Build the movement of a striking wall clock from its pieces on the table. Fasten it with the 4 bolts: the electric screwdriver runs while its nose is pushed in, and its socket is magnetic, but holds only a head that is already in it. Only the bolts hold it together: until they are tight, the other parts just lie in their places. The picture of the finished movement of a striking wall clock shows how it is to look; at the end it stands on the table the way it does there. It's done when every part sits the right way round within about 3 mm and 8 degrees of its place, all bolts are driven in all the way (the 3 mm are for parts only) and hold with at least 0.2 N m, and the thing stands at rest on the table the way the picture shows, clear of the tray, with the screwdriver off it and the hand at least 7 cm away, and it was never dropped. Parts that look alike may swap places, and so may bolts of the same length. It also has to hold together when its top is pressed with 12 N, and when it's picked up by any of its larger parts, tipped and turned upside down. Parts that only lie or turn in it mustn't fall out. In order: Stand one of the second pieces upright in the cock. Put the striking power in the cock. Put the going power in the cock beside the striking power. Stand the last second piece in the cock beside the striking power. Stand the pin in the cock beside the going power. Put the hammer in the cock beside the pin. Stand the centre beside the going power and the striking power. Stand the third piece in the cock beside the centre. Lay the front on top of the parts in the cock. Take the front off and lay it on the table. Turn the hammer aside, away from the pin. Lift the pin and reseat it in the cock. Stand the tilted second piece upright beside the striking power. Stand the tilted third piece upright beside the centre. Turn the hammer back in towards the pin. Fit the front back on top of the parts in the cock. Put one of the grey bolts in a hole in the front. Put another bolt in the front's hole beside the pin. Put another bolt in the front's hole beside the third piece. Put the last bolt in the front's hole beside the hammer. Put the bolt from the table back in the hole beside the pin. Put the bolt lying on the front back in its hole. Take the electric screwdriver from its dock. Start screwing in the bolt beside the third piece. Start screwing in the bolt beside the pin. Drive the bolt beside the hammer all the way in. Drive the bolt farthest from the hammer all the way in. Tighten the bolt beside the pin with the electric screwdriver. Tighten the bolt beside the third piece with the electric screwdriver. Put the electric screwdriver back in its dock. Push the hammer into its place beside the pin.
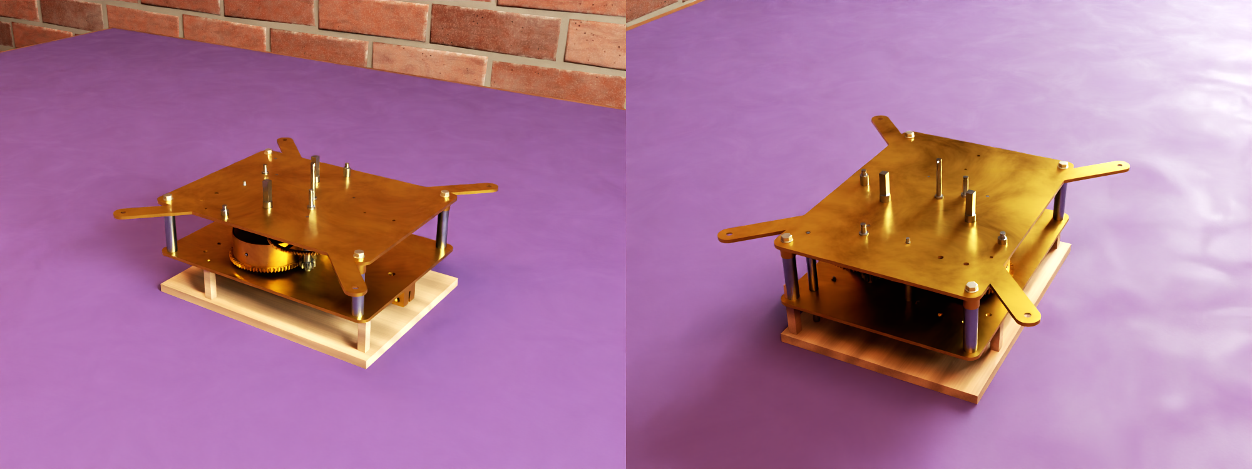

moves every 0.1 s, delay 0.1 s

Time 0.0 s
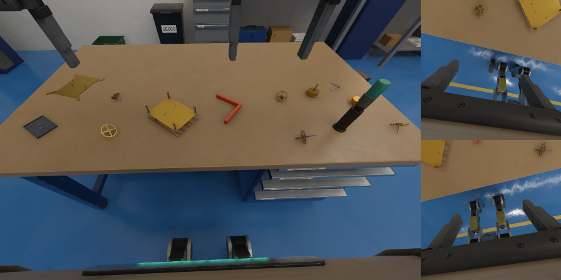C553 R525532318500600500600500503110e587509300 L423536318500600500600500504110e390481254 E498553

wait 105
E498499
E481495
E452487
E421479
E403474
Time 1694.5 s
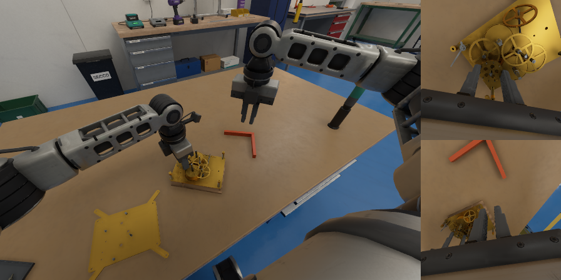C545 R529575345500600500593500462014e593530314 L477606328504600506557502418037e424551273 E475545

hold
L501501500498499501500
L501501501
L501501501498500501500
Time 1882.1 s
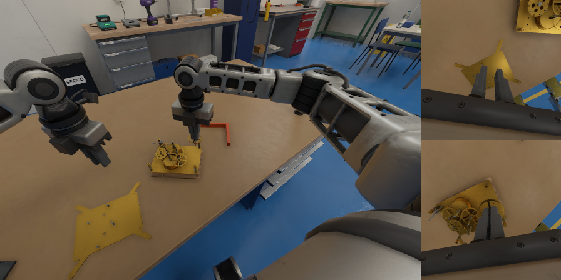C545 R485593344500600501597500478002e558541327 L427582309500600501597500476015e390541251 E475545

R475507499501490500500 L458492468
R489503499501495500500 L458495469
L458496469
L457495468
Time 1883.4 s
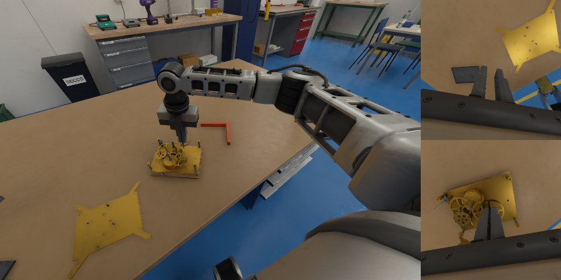C545 R477595343499600502599501490002e548541327 L392576282500600500597500476015e375537213 E475545

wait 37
R500501500500499500500
R500505501500496500500
R500510501499494499500
R500517500
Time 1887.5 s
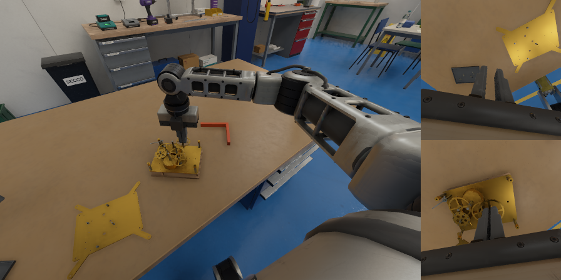C545 R477597344500600501600501493002e548541327 L392576282500600500597500476015e375537214 E475545

R500520500500499500500
R500516500
R500511500
R500507501
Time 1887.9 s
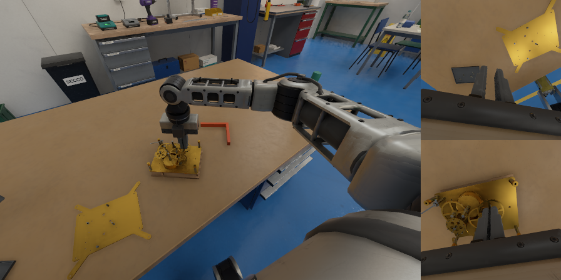C545 R477604344500600501600500496002e547545326 L392576282500600500597500476015e375536214 E475545

R501504501
R501503500
R501504500
hold
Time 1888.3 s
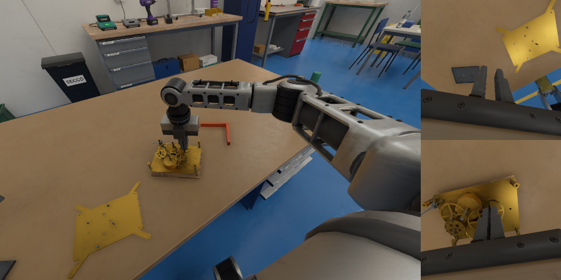C545 R477605344500600501600500496002e547546326 L392576282500600500597500476015e375537214 E475545

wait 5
R501502500
R501501500
R500500500499500502500
R500499499497500504500
R499500499496500504500
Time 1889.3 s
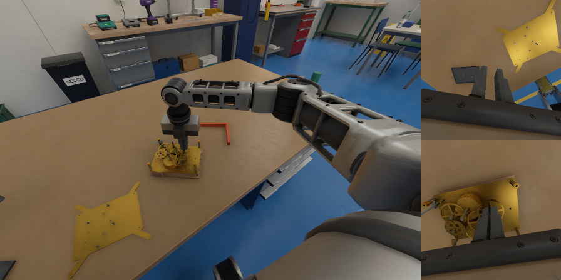C545 R477605344499600501600501496002e548546326 L392576282500600500597500476015e375537214 E475545

R499501501
R500502501
R500503500
hold
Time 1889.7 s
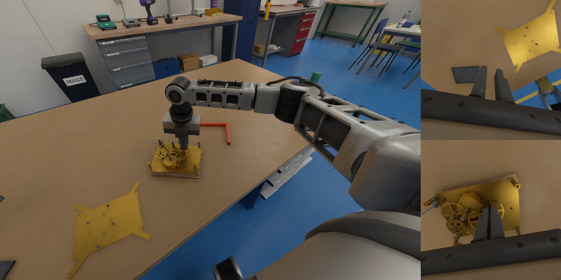C545 R477605344495600497600505495002e549547326 L392576282500600500597500476015e375536214 E475545

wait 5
R500502500
R500500500
R500500499
hold
R500500499
R500501499
hold
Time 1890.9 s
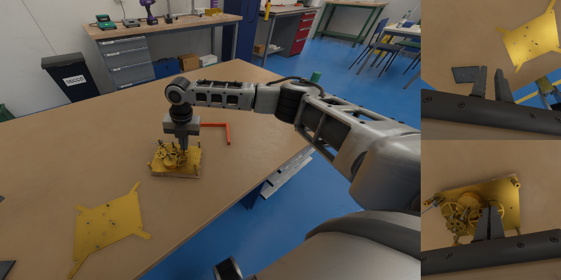C545 R477605344495600497600505495002e549547326 L392576282500600500597500476015e375537214 E475545

R499502500
R499503500
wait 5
R500502500
R500500500
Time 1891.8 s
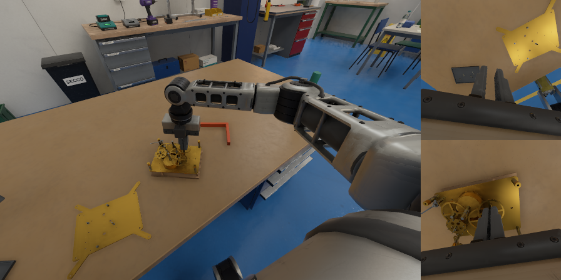C545 R476605344495600497600505496002e549547326 L392576282500600500597500476015e375537214 E475545

R501500500
R501499500
R501500501
R500501501
R500502501
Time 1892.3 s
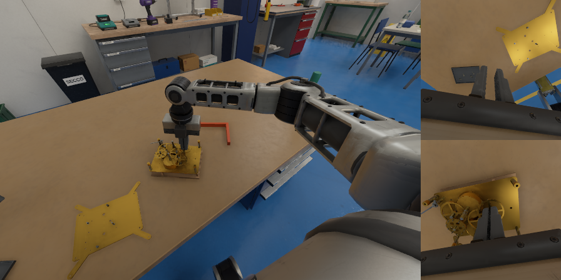C545 R477605344495600497600505495002e549547326 L392576282500600500597500476015e375537214 E475545

R500502500
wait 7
R501501500
R501500500
R500499500
R500499500
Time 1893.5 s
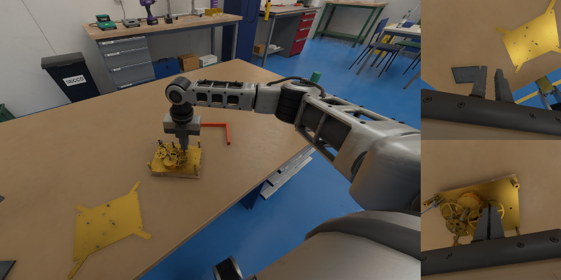C545 R477605344495600497600505495002e549547326 L392576282500600500597500476015e375537214 E475545

R500501500
R501502499
R501503499
hold
R500504500
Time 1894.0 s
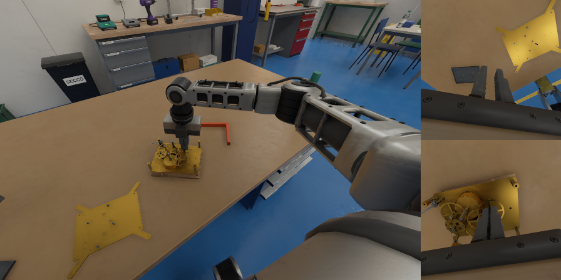C545 R477605344495600497600505496002e549547326 L392576282500600500597500476015e375537214 E475545

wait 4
R501503500
R501501500
R500500500
R499500500
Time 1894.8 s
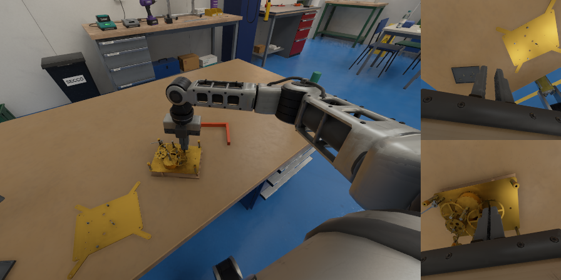C545 R477605344495600497600505496002e549547326 L392576282500600500597500476015e375537214 E475545

hold
R499501500
R499502500e499497501
Le500496499
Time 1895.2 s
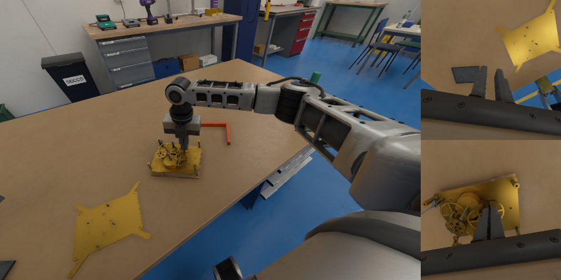C545 R477605344495600497600505495002e549547326 L392576282500600500597500476015e375536214 E475545

R500503500
hold
hold
hold
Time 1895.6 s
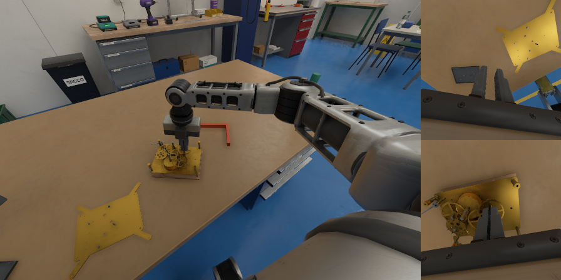C545 R477606344495600497600505496002e549547326 L392577282500600500597500476015e375537214 E475545

hold
hold
hold
R500501500
R500499500
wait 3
R500501500
R500502500
R500503500
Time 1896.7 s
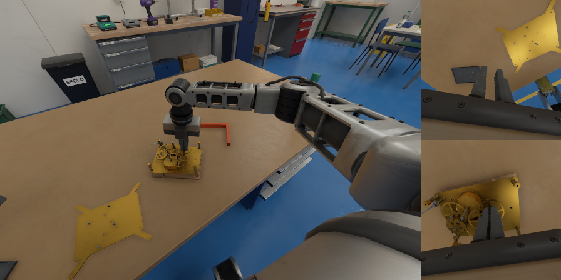C545 R477606344495600497600505495002e549546326 L392577282500600500597500476015e375537213 E475545

hold
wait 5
R501501500
R501499500
hold
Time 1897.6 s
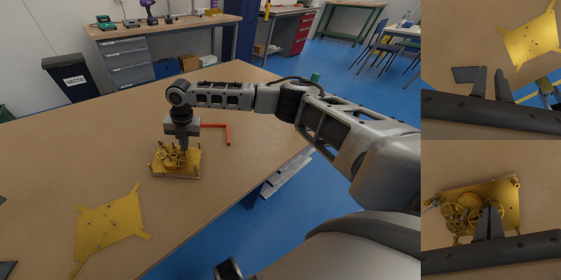C545 R477606344495600497600505496002e549546326 L392577282500600500597500476015e375537213 E475545

R499499500
R499500500
R500501499
R501503500
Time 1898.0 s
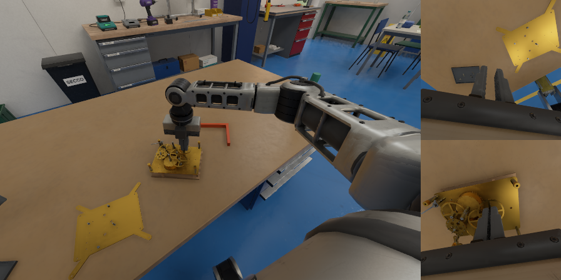C545 R477606344495600497600505495002e549546326 L392577282500600500597500476015e375537213 E475545

hold
R501503501
hold
hold
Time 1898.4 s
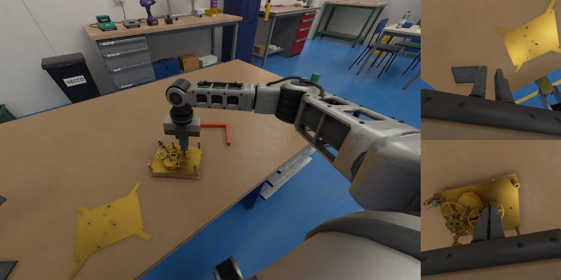C545 R477606344495600497600505496002e549547326 L392577282500600500597500476015e375537213 E475545

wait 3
R500502500
R500500500
hold
R499500499
hold
R500501500
R500502500
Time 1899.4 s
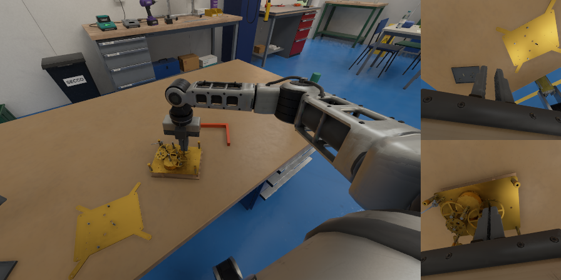C545 R477606343495600497600505495002e549547326 L392577282500600500597500476015e375537213 E475545

R500503500
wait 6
R500502500
R500500500
R500499500
hold
hold
R500501500
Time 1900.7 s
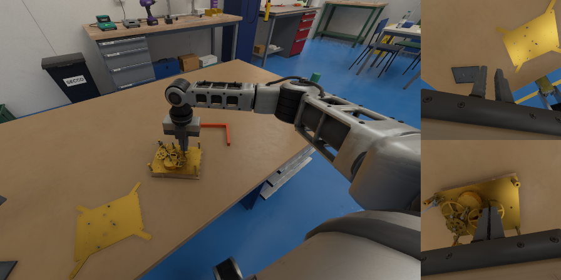C545 R477606343495600497600505495002e549547326 L392577282500600500597500476015e375537213 E475545

R500502500
R500503500
hold
hold
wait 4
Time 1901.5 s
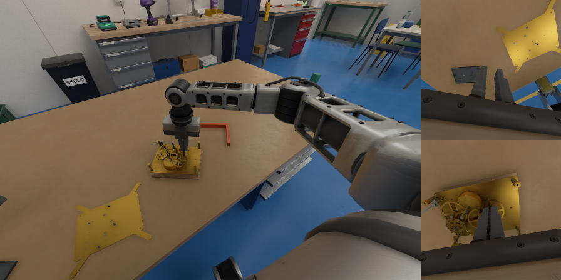C545 R477606344495600497600505495002e549547326 L392577282500600500597500476015e375537213 E475545

R500501500
R500499500
R500498501
R501499503
hold
R500502501
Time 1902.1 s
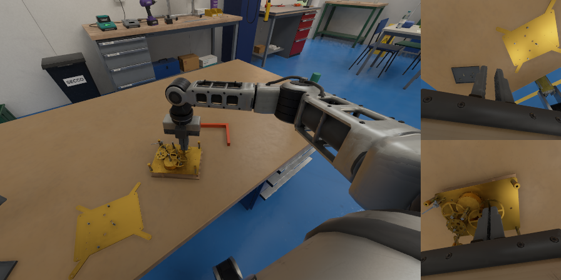C545 R477606344495600497600505495002e549546326 L392577282500600500597500476015e375537213 E475545

R500503500
R500503500
R500503500
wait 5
R500502500
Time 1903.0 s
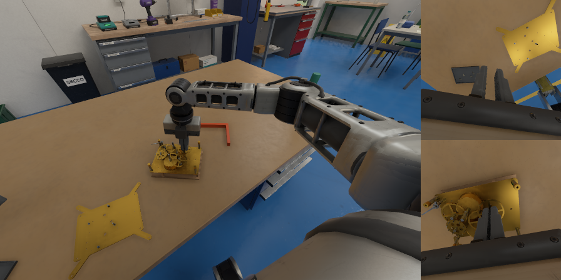C545 R477606344495600497600505495002e549547326 L392577282500600500597500476015e375537213 E475545

R500500500
R499499499
R499499498
R499500498
R500502499
hold
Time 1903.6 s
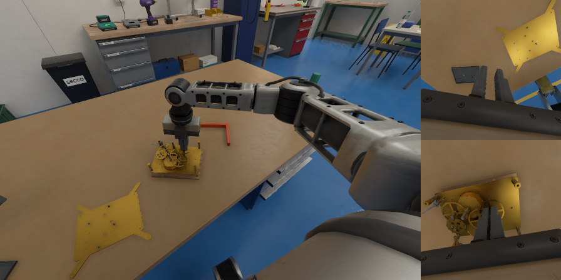C545 R477606344495600497600505495002e549547326 L392577282500600500597500476015e375537213 E475545

R501502500
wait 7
R501500500
R501499501
hold
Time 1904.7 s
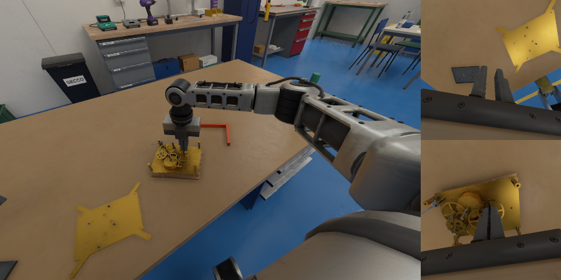C545 R477606344495600497600505496002e549547326 L392577282500600500597500476015e375537213 E475545

R500499501
R500501501
R500502500
R500503500
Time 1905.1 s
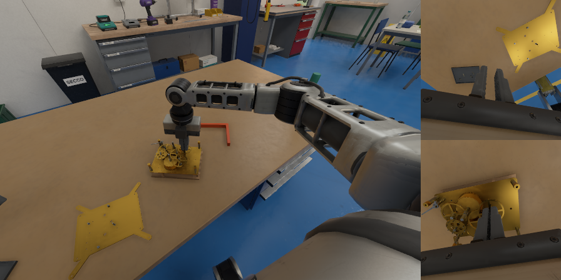C545 R477606344495600497600505495002e549547326 L392577282500600500597500476015e375537213 E475545

R500503500
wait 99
R500501500
R500500500
R500499500
R500499500502500500500
R500499499504500499500
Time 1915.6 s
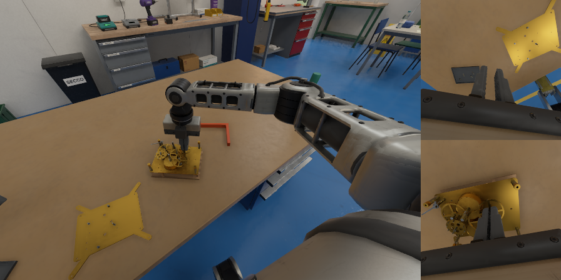C545 R477606344495600497600505495002e549547326 L392577282500600500597500476015e375537213 E475545

R499500499505500499500
R499500500505500499500
hold
R500500500501500500500
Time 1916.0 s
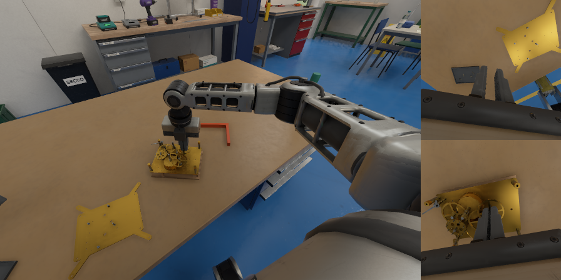C545 R477606344496600504600504496002e549546326 L392577282500600500597500476015e375537213 E475545

R500500500
hold
hold
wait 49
R500500499501500499500
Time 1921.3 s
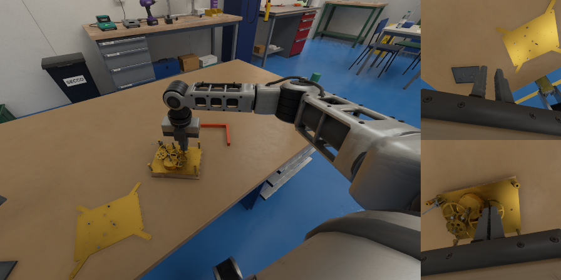C545 R477606344496600505600504496002e549546326 L392577282500600500597500476015e375537213 E475545

R501501499502500499500
R500502499
R500502500
R500502500
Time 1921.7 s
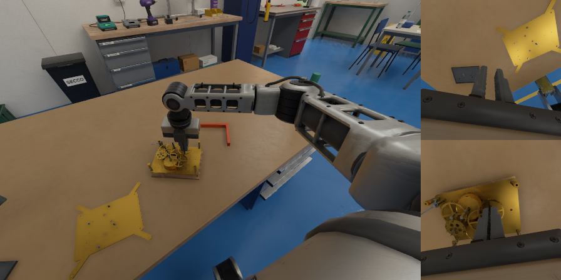C545 R477607344497600506600503496002e549546326 L392577282500600500597500476015e375537213 E475545

hold
hold
hold
hold
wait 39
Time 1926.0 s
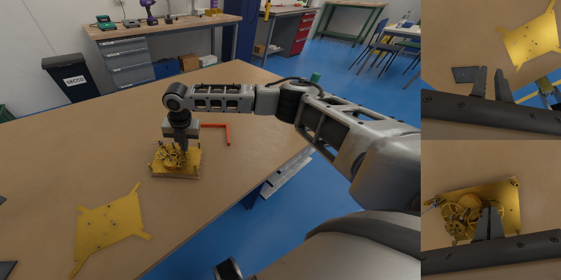C545 R477607344497600506600503496002e549547326 L392577282500600500597500476015e375537213 E475545

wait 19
R500500500500500499500
R500501500500500498500
R500501500500500497500
R500500500500500497500
hold
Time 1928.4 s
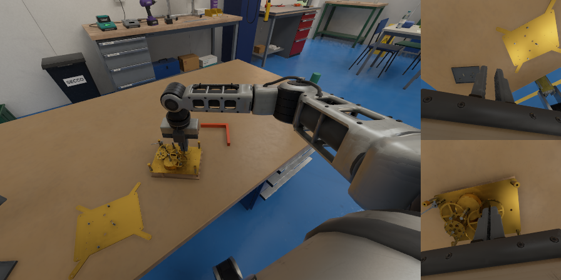C545 R477607344500600507600500496002e547546326 L392577282500600500597500476015e375537213 E475545

hold
hold
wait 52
R499500500
hold
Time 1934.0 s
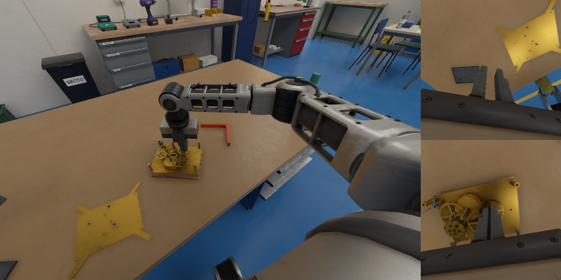C545 R477607344501600506600499496002e547546326 L392577282500600500597500476015e375537213 E475545

hold
hold
hold
hold
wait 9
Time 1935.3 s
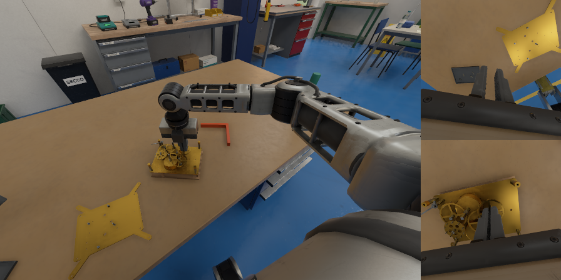C545 R476607344501600506600499496002e546546326 L392577282500600500597500476015e375537213 E475545

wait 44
R499501500
R499501500500500501500
hold
hold
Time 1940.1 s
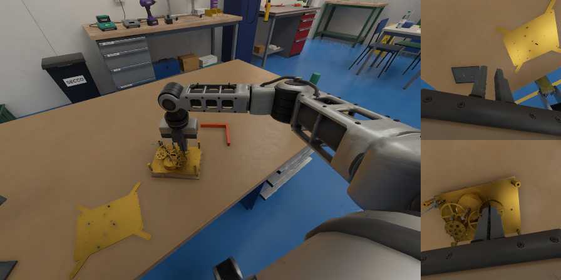C545 R476607344501600507600499496002e546546326 L392577282500600500597500476015e375537213 E475545

hold
hold
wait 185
R500500500500500500514
R500500500500500500506
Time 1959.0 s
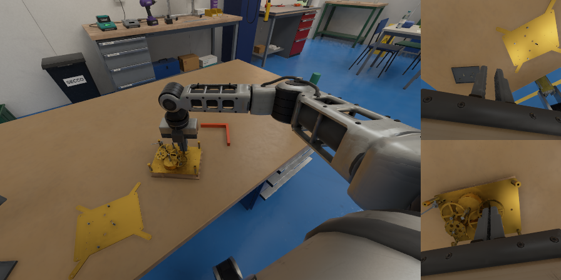C545 R476607344500600506600500496002e546546326 L392577282500600500597500476015e375537213 E475545

hold
hold
hold
hold
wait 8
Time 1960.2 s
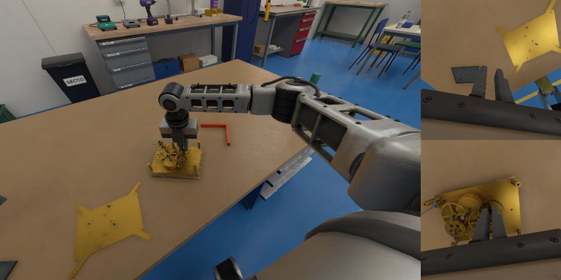C545 R476607344500600506600500496007e547546326 L392577282500600500597500476015e375537213 E475545

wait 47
R500500500500500500504
hold
R500499500
R500498500
R500495500500500500503
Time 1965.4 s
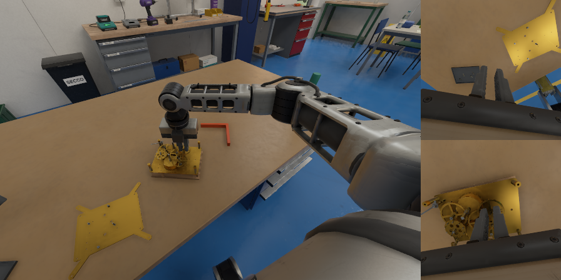C545 R476607344501600506600500496011e546546326 L392577282500600500597500476015e375537213 E475545

R499491499
R499487499500500500516e499491502
R499482499
R500478499500500500531
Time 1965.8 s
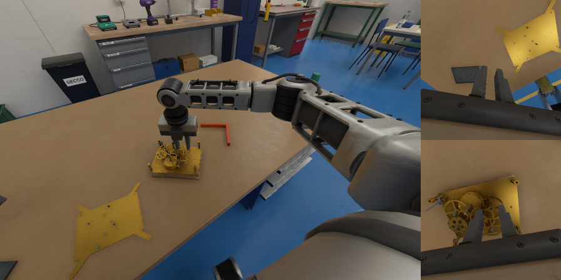C545 R476603343500600506600500496030e546544326 L392577282500600500597500476015e375537213 E475545

R500473499
R501474499
R500485499
R500496500
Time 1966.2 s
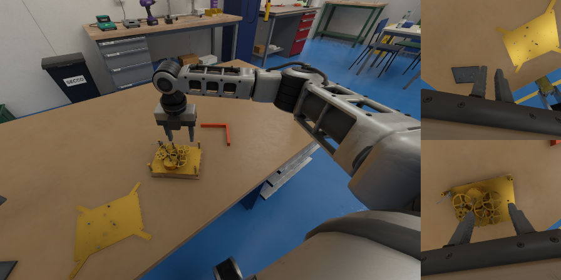C545 R476592343500600507600500496061e547539327 L392577282500600500597500476015e375537213 E475545

hold
hold
R500500500
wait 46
R498500501499499500488
R488502505499496499500
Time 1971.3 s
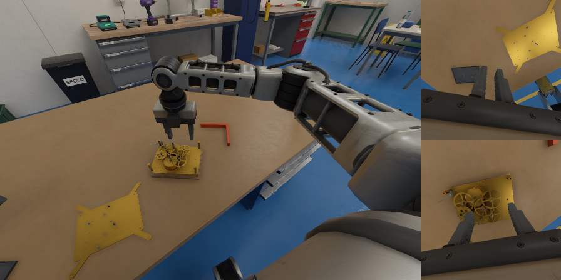C545 R476591343500600506600500496061e547539327 L392577282500600500597500476015e375537213 E475545

R475503510498492499482
R465504514497487499500
R462504515497485500490
R465503513498487500500
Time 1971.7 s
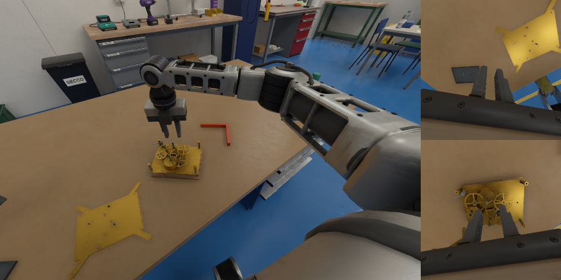C545 R466592347501600503600498508030e535539326 L392577282499600500597500476015e375537213 E475545

R470502511499490500500
R482501507
R494500502500498501500
R500500501
